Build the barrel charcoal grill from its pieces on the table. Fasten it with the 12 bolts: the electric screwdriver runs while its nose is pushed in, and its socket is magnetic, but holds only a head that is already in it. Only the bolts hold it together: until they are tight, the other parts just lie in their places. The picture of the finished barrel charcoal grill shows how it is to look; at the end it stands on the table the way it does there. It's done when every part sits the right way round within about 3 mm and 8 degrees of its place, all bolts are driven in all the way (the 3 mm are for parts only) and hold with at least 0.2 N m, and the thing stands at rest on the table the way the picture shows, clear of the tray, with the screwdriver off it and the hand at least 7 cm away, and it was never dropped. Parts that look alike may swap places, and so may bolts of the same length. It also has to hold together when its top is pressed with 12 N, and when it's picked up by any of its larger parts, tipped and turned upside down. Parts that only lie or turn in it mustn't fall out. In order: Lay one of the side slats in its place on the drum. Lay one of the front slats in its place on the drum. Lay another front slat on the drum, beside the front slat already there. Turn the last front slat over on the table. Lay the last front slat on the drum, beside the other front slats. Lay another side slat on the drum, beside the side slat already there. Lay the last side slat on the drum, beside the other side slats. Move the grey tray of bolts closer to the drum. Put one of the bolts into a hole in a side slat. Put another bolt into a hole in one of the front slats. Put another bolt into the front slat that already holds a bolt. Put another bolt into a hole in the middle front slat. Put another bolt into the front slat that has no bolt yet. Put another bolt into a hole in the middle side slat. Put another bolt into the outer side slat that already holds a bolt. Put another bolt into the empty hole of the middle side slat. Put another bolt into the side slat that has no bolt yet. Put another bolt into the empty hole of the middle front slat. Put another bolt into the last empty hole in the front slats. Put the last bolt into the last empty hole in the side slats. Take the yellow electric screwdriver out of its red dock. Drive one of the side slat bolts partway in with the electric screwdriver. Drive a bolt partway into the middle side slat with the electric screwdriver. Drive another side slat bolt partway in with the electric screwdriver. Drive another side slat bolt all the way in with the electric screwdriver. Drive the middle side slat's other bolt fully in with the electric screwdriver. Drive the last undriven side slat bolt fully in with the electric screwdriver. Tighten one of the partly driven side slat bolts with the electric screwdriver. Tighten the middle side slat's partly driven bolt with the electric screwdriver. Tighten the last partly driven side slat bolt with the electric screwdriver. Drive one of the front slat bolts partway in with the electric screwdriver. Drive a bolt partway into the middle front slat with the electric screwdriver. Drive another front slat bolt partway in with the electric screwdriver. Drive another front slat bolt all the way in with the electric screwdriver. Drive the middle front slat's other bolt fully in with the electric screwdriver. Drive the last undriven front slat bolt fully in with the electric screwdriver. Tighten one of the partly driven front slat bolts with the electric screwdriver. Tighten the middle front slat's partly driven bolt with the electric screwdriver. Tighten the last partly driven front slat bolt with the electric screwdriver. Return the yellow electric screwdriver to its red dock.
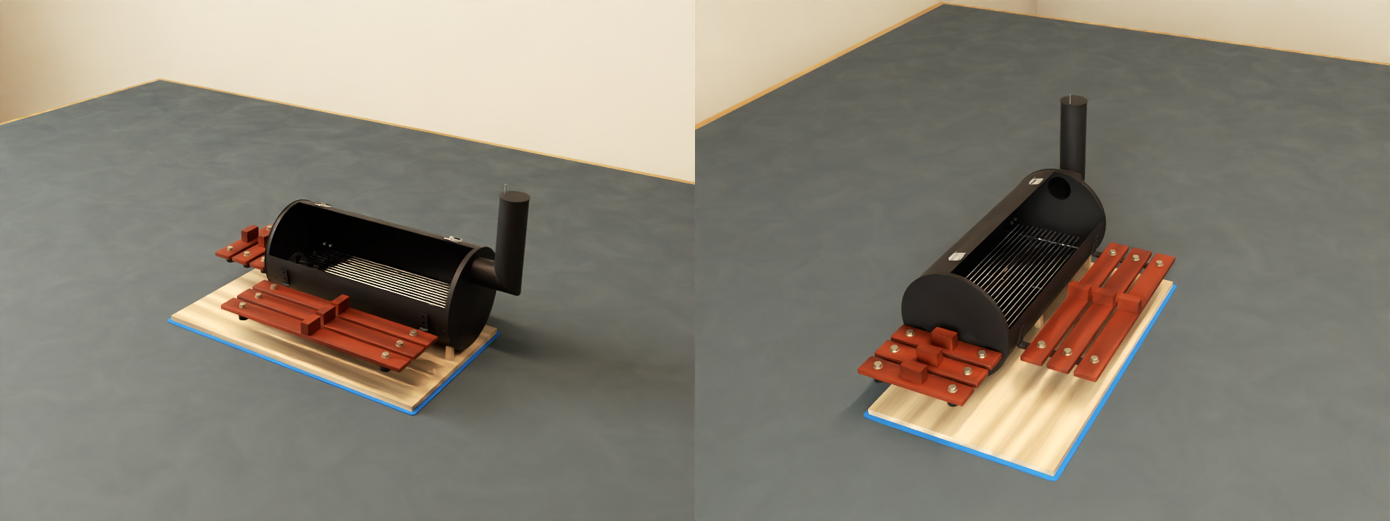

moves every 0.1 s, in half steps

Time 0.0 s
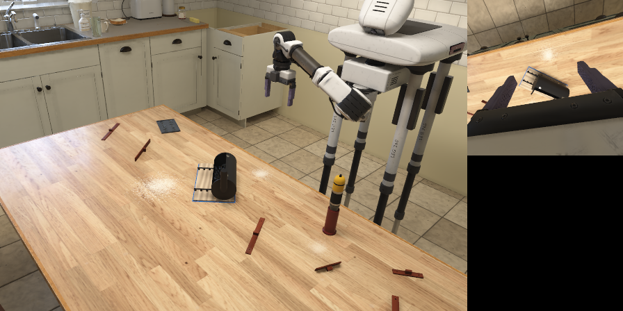C530 R552643609500600500566500425110e605619545

hold
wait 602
R500494500
R500480500e500480500
R500466500e500464500
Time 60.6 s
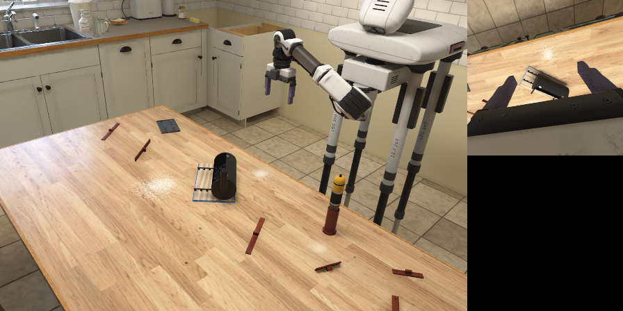C530 R552640609500600500566500425110e605617545

R500454500e500452498
R500446500e500446498
R500438500e500436498
R500434500e500432498
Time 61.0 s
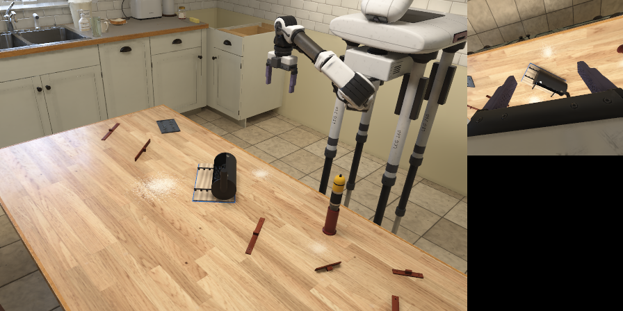C530 R552628610500600500566500425110e605606545

R500434500e497430494
R500438500e495432493
R500446500e494436489
R500454500e492446487
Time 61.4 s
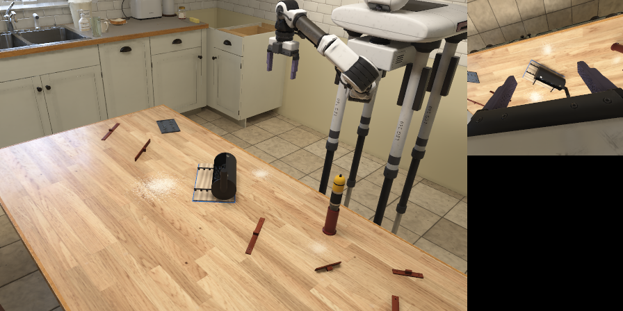C530 R552615610500600500566500425110e606593546

R500468500e492458487
R500482500e492474487
hold
hold
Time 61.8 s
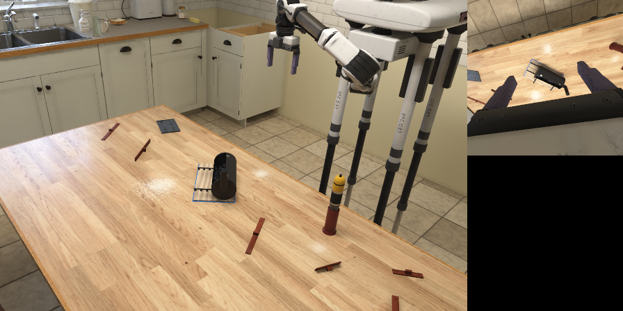C530 R552612610500600500566500425110e605588545

hold
R500498500
hold
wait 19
R500496500
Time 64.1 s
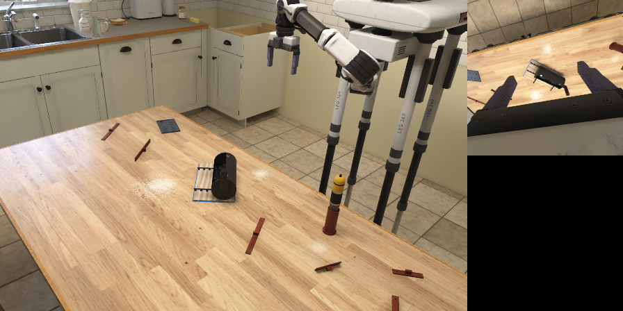C530 R552612610500600500566500425110e605588545

R500484500
R499478492500494500500
R497482476500480500500
R492488459500466500500
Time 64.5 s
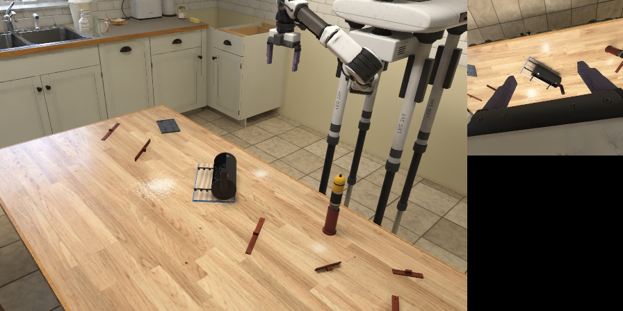C530 R552609607500600500571500430110e607586545

R490494447500460500500
R488498441500460500492
R487498437500462500500
R486500433500462500482
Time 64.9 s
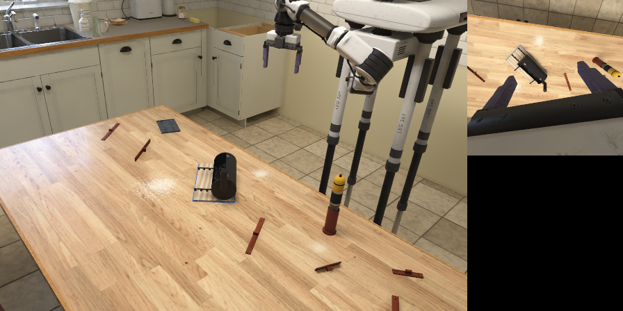C530 R549608593500600500590500456110e614585543

R486502429500462500500
R485502425498462500471
R485502423498462500500
R485502421498460500487
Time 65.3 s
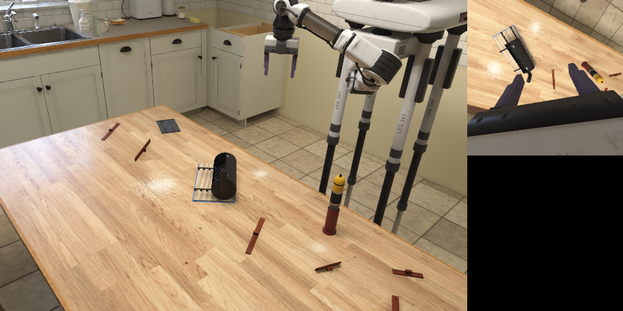C530 R546608577500600500599500483074e620586542

R485504419500462500500
R485506419500462500488
R485508419500462500500
R485510419498460500489
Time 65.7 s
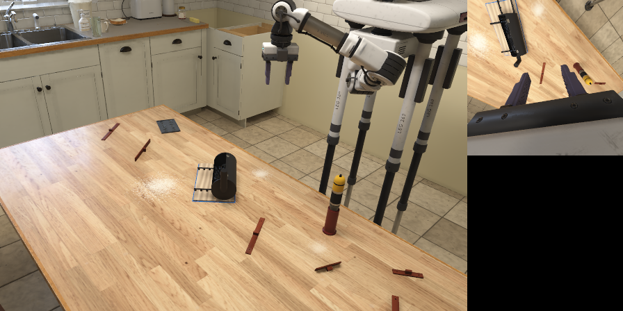C530 R543609560500600501599499512049e624586541

R485512421498460500500
R485514421498462502490
R485518419498462502500
R485524419500462500492
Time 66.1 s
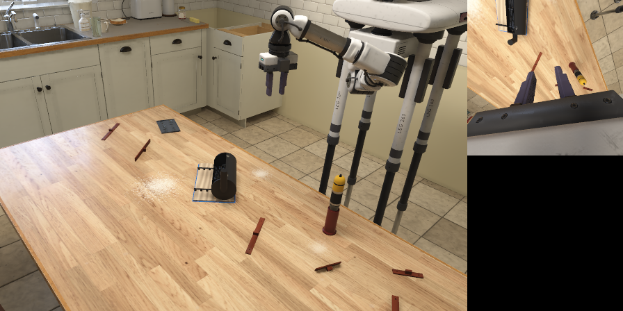C530 R540613543500600500592500540028e624587540

R483528420500462500500
R483532422498462500495
R483538426498462500500
R484546428500460500500
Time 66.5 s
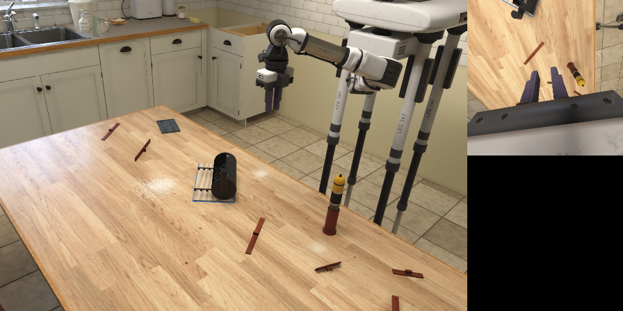C530 R537619528500600500579500561021e622590540

R486556427500460500500
R486566429498462500500
R487580437498464500500
R488588443498468502500
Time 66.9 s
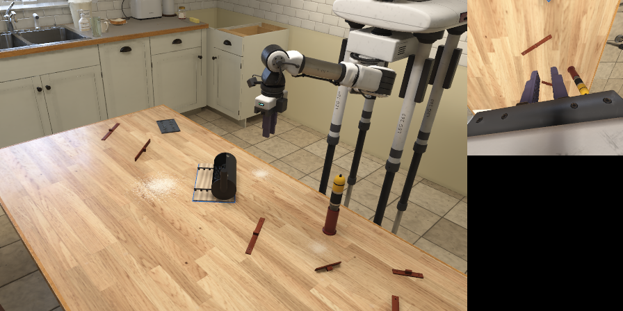C530 R534635512501600500556500583021e618596538

R491596453498472502500
R494600460500476500500
R494604471500478500500
R495604477498482500500
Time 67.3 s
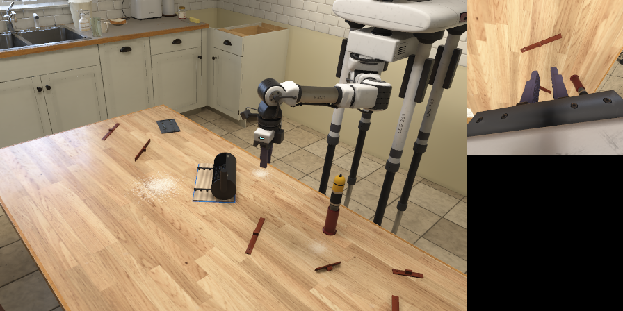C530 R533657504500600500540500592021e617606536

R495606482498486500500
R498606486500490500500
R499606490500492502500
R499606492500492502500
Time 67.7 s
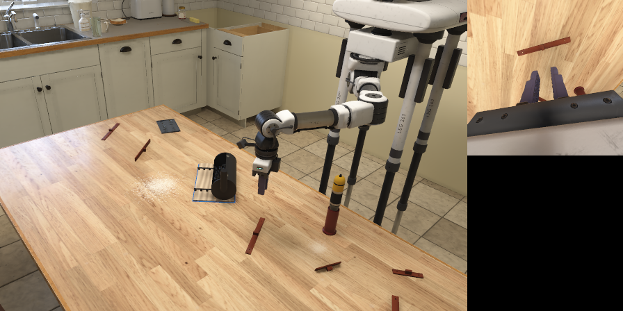C530 R532680501500600500533500594021e616618534

R499608494
R498606498498496500500
R498604500
R500594500500498500500
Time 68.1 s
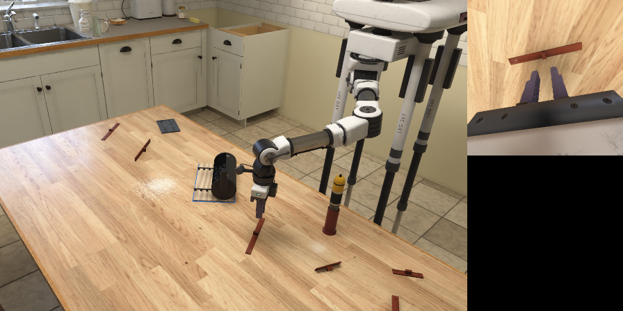C530 R532702501500600500531500595021e615629534

R502570500
R502544500
R500518498
hold
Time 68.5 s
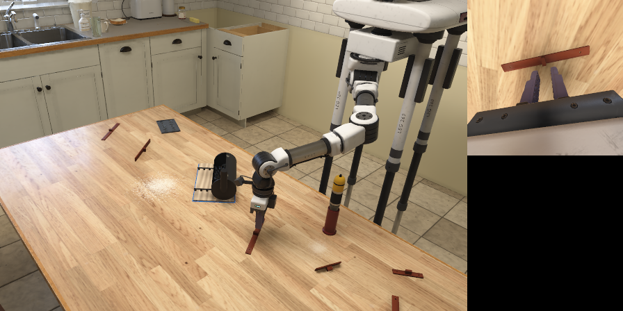C530 R532710500500600500530500595021e614634535

hold
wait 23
R500502500
R496512501
R490524503
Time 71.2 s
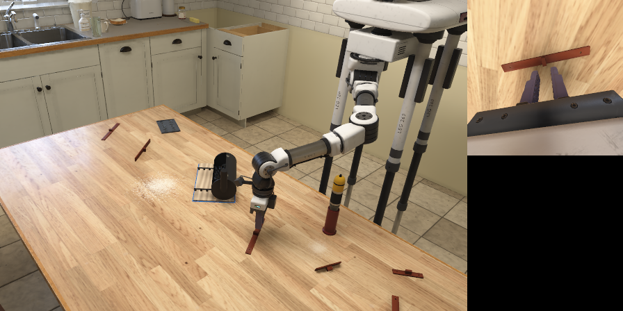C530 R532711501500600500530500595021e613635535

R488534504500502500500
R488538502
R490532501
R496522501
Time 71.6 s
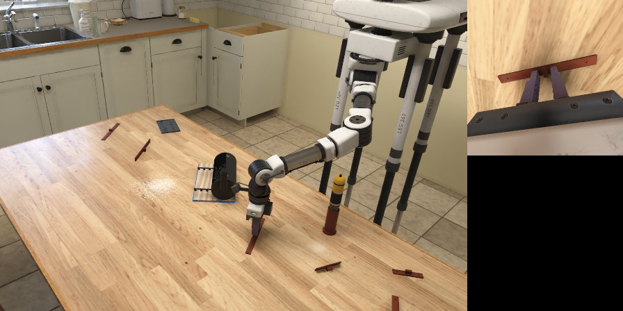C530 R529719501500600500531500595021e610639537

R498514500
R500510500
hold
R500502500
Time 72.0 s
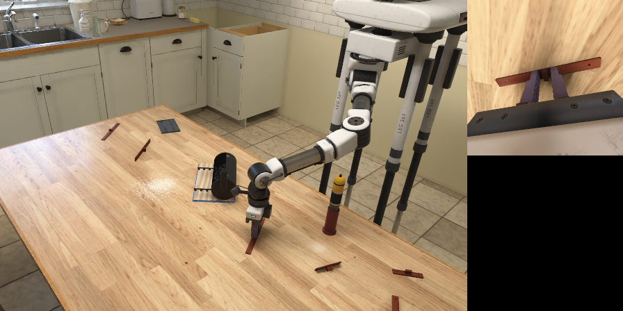C530 R529721501500600500531500595021e609640537

R500500500500500500492
hold
hold
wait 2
R500500500500500500495
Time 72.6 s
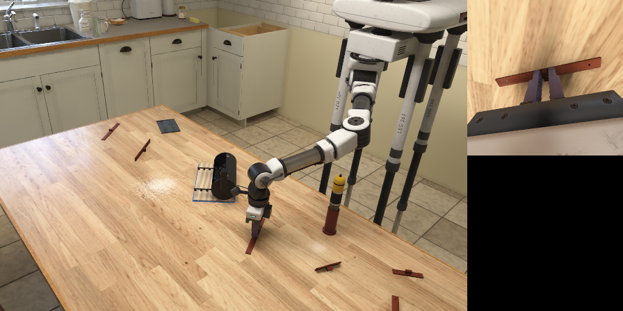C530 R529721501500600500531500595013e609640537

hold
R500500500500500500497
hold
hold
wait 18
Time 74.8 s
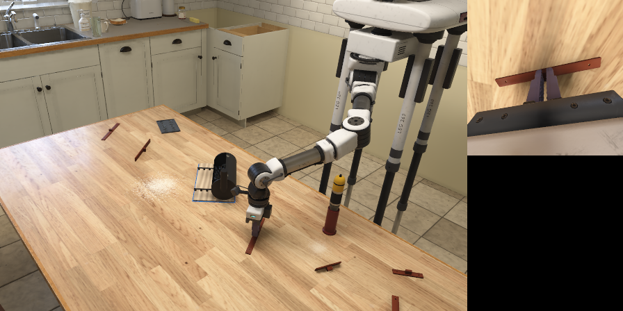C530 R529721501500600500531500595007e609640537

R500494500
R500484500
R498458500
R498426500
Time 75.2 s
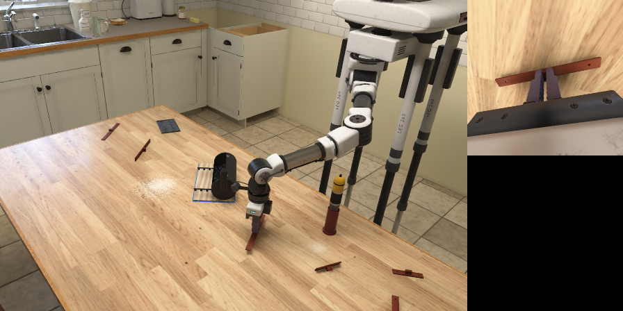C530 R529715501500600500531500595007e610638537

R498400500
R497392505500498500500
R490392514
R483396525500496500500
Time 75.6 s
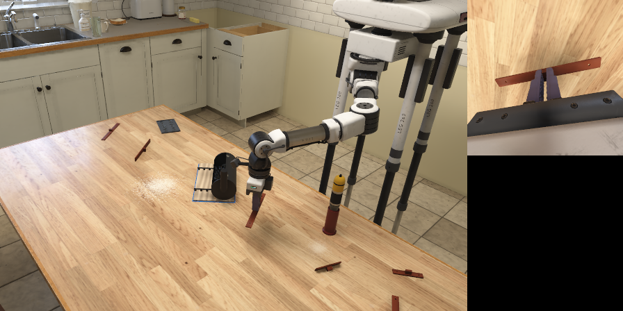C530 R528692503500600500530501595007e612626535

R473404538500494500500
R463416556502492500500
R453430569502492498500
R448446576500490498500
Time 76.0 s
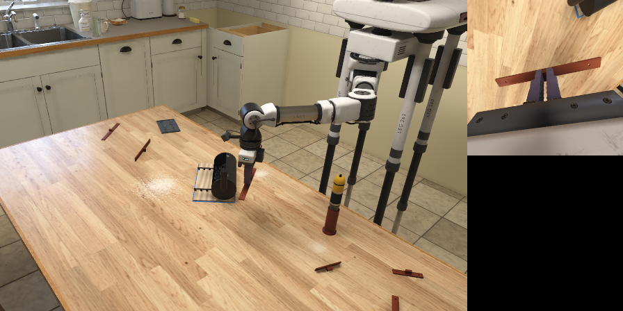C530 R519675515500600500524500597007e608617537

R441460581500490500500
R439472585500490500500
R438482588500490500500
R438490590500490500500
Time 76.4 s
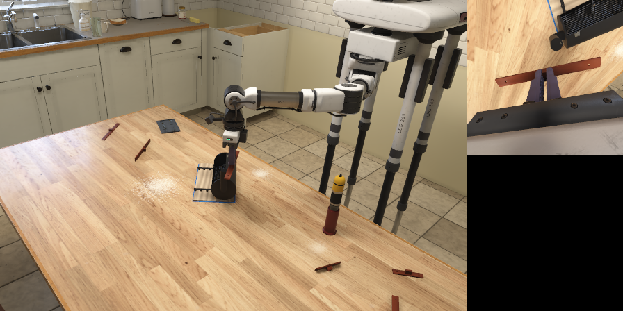C530 R506669534500600500517500599007e597613541

R436498592500490500500
R436504590500492500500
R436512590500492502500
R438520590500490502500
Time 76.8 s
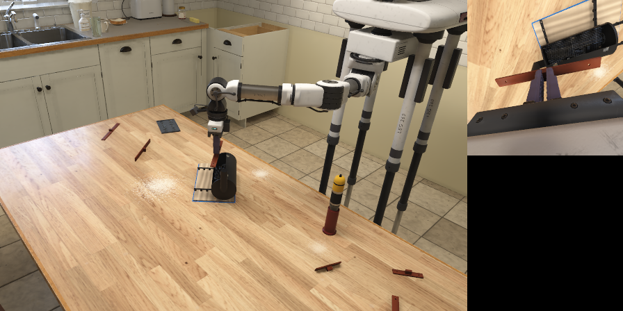C530 R492671553500600500510500599007e584613549

R441532585500488500500
R447548580500490500500
R453566569500492500500
R465584553500492502500
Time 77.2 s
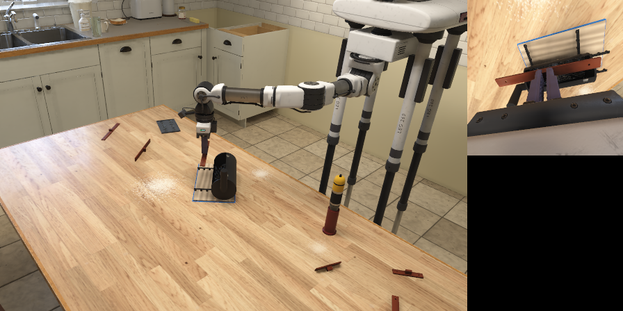C530 R482680567501600500504500600007e572618559

R477596536500494502500
R487602520
R493590511500498500500
R497568505
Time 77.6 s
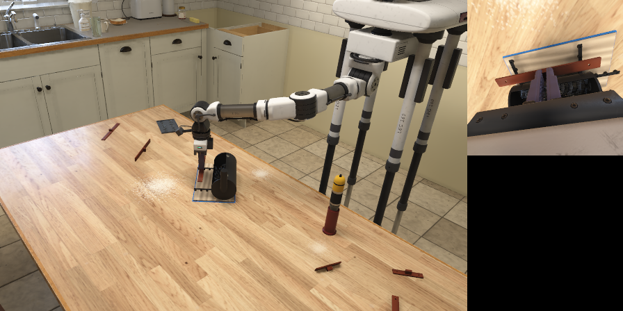C530 R479702573501600500500500600007e568628563

R498538500
R500516500
hold
hold
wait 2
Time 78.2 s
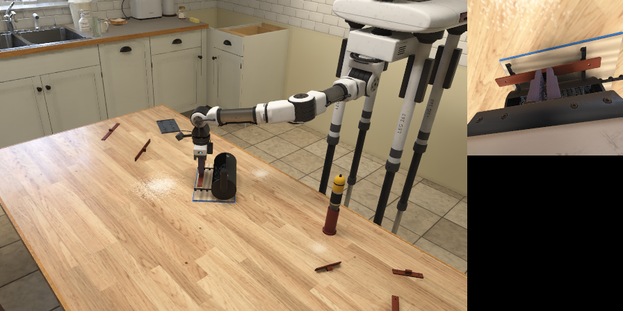C530 R479706573500600500500500600007e567631564

hold
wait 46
R506504501
R518510501
R528516500
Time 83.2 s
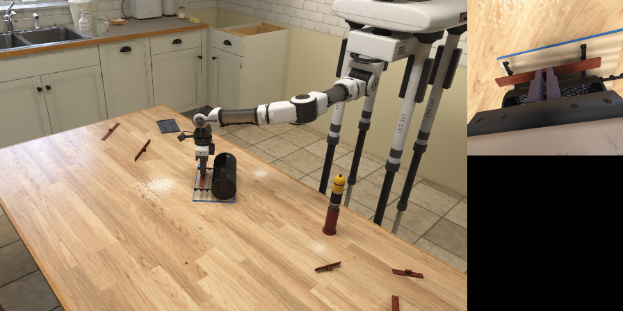C530 R481707573500600500500500600007e568631562

R532520499500502500500
R529520502
R514518500
R504514499
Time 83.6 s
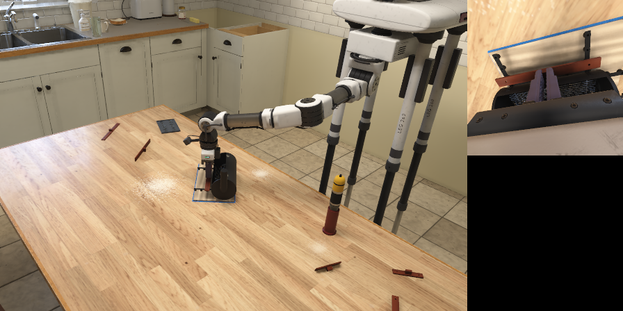C530 R486711573500600500501500600007e573633558

R500510500
R500506500
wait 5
R500502500500500500508
hold
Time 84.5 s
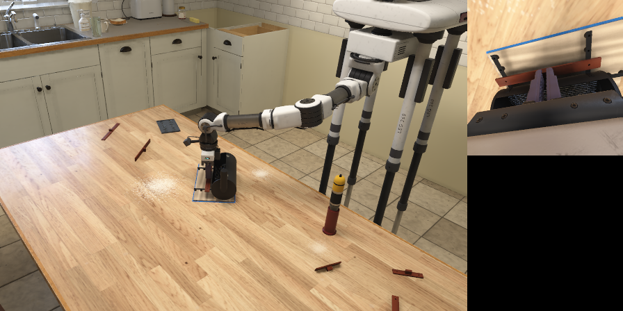C530 R486712573500600500501500600007e573633558

hold
hold
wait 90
R500498500
R500488500
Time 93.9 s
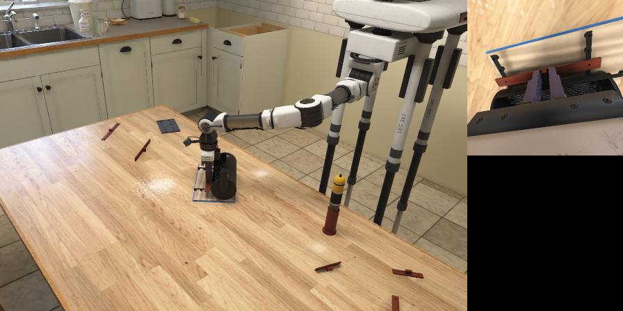C530 R486712573500600500501500600015e573633558

R500470498
R499436496500502500500
R503406495500504500500
R513394490500508500500
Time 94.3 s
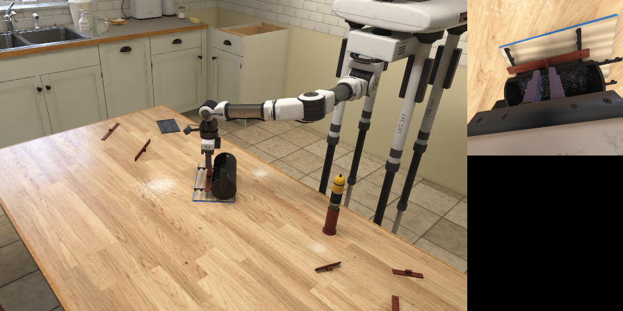C530 R486699573500600499503501600015e574627557

R523398477500512500500
R535410459502516500500
R545424445502520498504
R555442436500522498500e559476459
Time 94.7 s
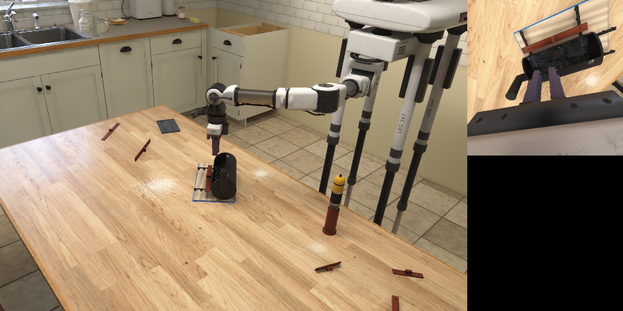C530 R494678563500600500516500599015e582616550

R563456430500522500503
R568466424500522500500
R570472421500522498500
R570480421500522498500
